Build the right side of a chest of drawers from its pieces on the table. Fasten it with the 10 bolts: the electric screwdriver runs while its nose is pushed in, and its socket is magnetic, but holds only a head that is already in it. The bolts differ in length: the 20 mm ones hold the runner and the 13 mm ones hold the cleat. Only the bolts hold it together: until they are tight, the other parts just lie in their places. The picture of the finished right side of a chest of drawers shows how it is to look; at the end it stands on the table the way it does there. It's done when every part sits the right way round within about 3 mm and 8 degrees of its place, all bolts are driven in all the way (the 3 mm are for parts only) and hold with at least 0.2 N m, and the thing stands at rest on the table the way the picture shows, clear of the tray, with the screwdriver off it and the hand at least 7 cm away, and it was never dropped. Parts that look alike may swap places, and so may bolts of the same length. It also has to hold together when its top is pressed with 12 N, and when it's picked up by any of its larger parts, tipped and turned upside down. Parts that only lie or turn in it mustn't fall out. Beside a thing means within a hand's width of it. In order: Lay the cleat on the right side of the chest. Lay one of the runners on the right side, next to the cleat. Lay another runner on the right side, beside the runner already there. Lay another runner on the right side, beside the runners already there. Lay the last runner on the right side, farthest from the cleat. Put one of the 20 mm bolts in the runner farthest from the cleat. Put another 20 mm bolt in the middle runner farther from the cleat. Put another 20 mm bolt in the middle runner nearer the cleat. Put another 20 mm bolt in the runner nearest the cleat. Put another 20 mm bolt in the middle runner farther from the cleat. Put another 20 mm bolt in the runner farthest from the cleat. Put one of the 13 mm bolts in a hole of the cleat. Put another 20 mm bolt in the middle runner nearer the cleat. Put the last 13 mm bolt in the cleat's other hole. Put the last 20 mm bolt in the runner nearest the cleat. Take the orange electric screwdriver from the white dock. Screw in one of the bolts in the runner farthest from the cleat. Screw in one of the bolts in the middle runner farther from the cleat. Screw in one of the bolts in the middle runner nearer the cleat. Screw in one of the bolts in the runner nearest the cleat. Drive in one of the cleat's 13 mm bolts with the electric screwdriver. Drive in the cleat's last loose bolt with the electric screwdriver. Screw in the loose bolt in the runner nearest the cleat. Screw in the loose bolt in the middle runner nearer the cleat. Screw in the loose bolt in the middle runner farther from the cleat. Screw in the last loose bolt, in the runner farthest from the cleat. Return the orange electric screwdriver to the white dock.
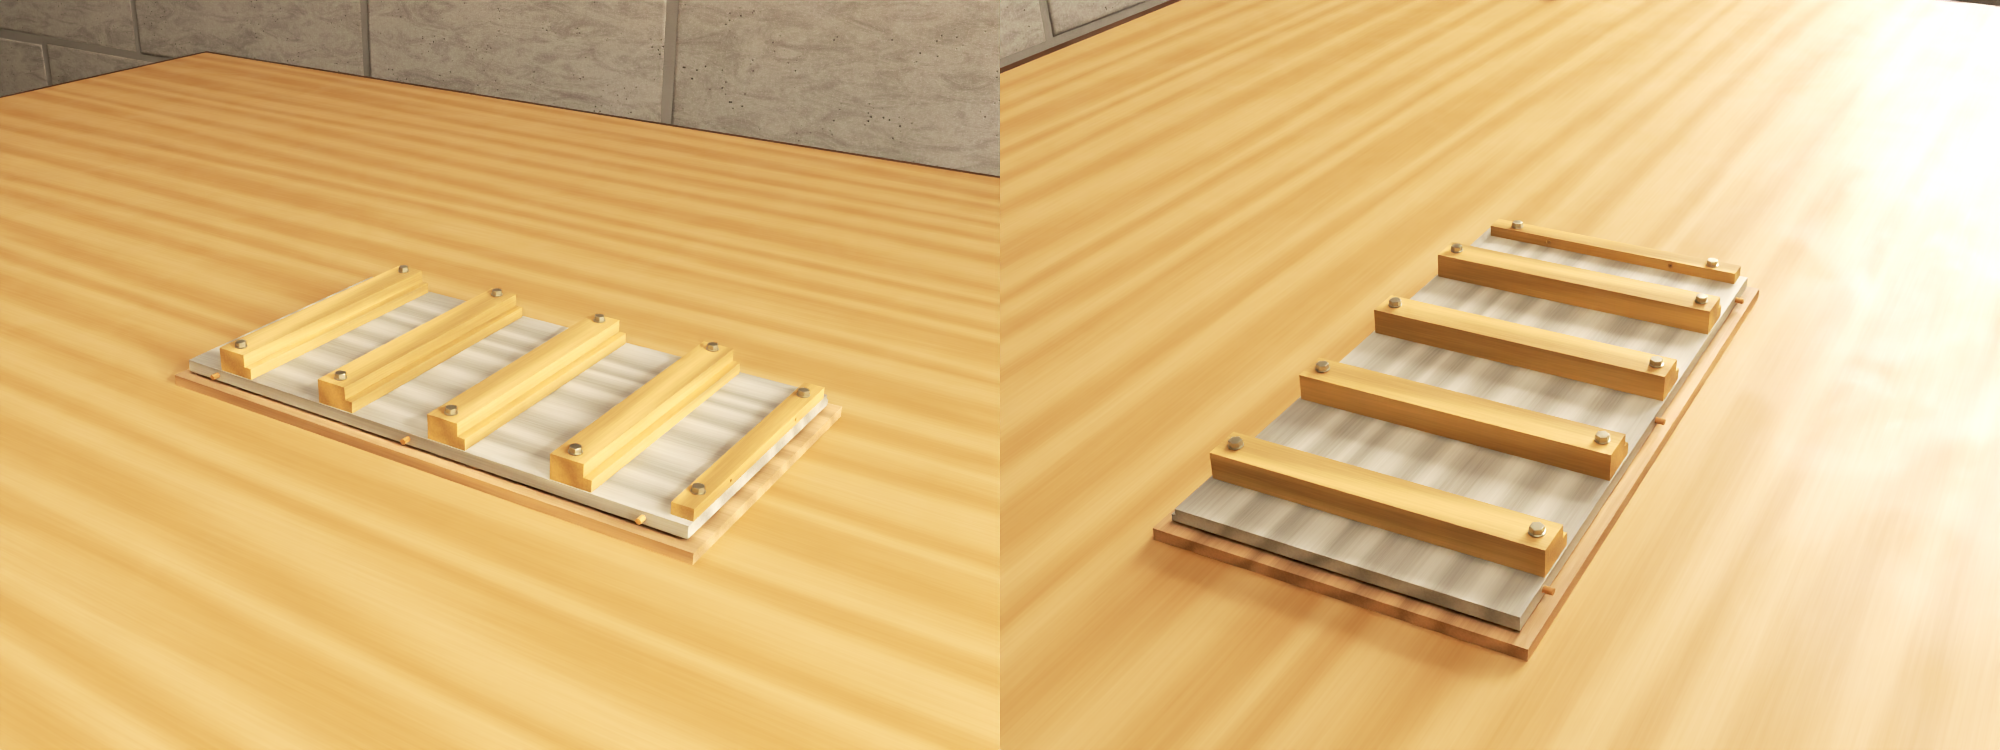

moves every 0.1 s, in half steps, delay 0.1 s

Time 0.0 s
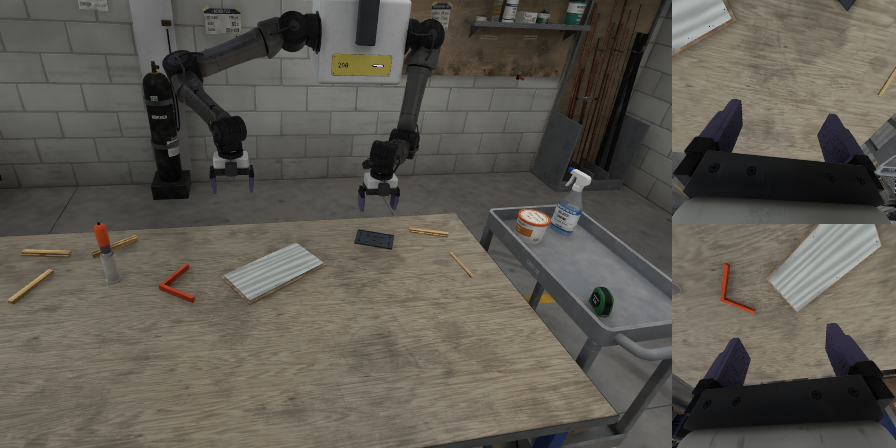C532 R434659535500600499598500519094e387592599 L544675547500600500598500519094e571649621

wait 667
L508506504
L518512508
L536526513
L552536519500500500460
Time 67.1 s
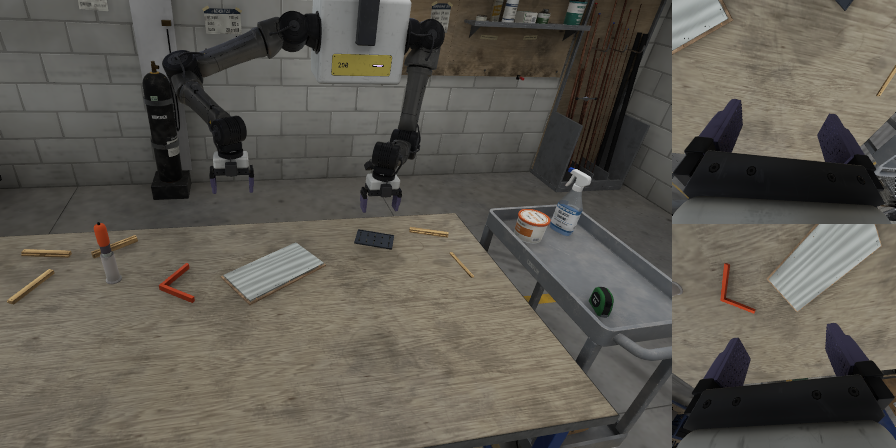C532 R434659535500600499598500519094e387592599 L548677549500600500598500519094e573651624

L571548526500500500460
L579552530500500500460
L581556532500500500460
L581556530500500500460
